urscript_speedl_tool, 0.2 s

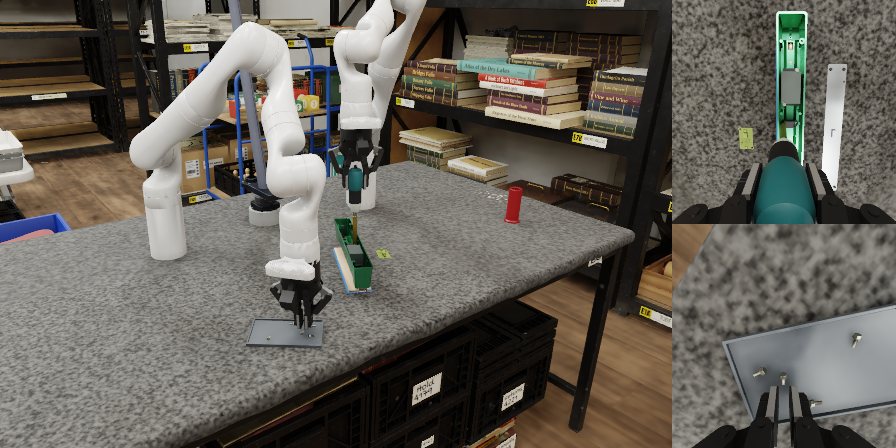R -61 590 972, 2 99 10, -97 0 24, 9. L 50 399 1291, 1 100 0, -99 1 -15, 37. Camera 628, 0 37 93, 100 -1 0

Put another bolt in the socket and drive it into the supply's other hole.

speedl(in_tool([0.002, 0.002, 0.034, 0.00, -0.01, -0.03]), a=5) # right
rq_move(227) # right
speedl(in_tool([0.000, 0.000, 0.000, 0.00, 0.00, 0.00]), a=5) # left
rq_move(174) # left
